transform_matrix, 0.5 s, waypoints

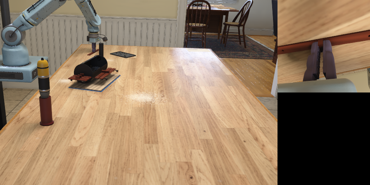R 464 311 17, 0 0 -100, -21 -98 0, 7. Base. Camera 852 -1799 488, -3 94 -34, 100 5 3
matrix: 0.978 -0.210 -0.003 0.464 -0.210 -0.978 0.003 0.311 -0.003 -0.002 -1.000 0.017; gripper: 0.007
base: 0.000 0.000 0.000

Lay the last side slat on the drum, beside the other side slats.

matrix: 0.973 -0.232 -0.003 0.467 -0.232 -0.973 0.003 0.310 -0.004 -0.002 -1.000 0.029; gripper: 0.005
